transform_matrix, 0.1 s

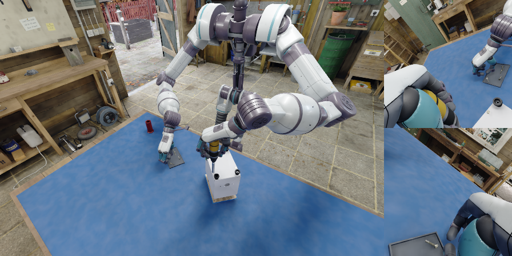R 645 -84 28, 14 3 -99, 96 23 15, 0, tips 24 44 133, 27 72 135, 9 54 93. L 661 235 304, 0 -1 -100, -49 87 -1, 27, tips 24 -32 153, 34 -78 154, 10 -80 154. Base. Camera 1087 480 843, -60 -49 -64, -60 80 -5
right matrix: -0.234 0.962 0.143 0.645 0.972 0.231 0.034 -0.084 0.000 0.147 -0.989 0.028; gripper: 0.000; thumb: 0.024 0.044 0.133; index: 0.027 0.072 0.135; middle: 0.009 0.054 0.093
left matrix: -0.874 -0.487 0.005 0.661 -0.487 0.873 -0.007 0.235 -0.001 -0.008 -1.000 0.304; gripper: 0.027; thumb: 0.024 -0.032 0.153; index: 0.034 -0.078 0.154; middle: 0.010 -0.080 0.154
base: 0.000 0.000 0.000

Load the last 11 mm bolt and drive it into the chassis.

right gripper: 0.001
left matrix: -0.875 -0.485 0.003 0.661 -0.485 0.874 -0.008 0.235 0.001 -0.008 -1.000 0.300; gripper: 0.011; thumb: 0.024 -0.065 0.142; index: 0.031 -0.064 0.149; middle: 0.009 -0.063 0.147
